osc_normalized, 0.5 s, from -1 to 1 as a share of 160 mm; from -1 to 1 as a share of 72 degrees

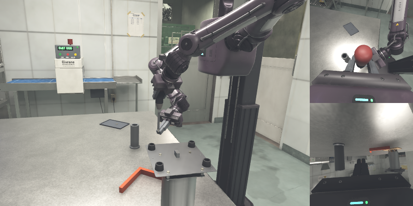R 418 143 83, 71 56 -43, -62 78 0, 2. L 427 148 248, 9 -68 -73, -99 -13 0, 33. Base. Camera 687 989 447, -27 -93 -25, -96 27 3

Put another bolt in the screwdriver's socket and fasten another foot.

[0.000, 0.002, 0.021, 0.000, 0.000, 0.000, 1.00, 0.000, 0.000, 0.000, 0.000, 0.000, 0.000, 0.99, 0.000, 0.000, 0.000]
